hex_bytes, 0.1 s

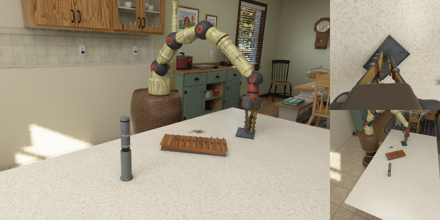R 476 436 1216, 0 100 -1, -94 -1 -33, 13. Base. Camera 474, 0 27 96, 100 -2 0

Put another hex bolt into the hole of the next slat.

80280880A800800800E6D800800800
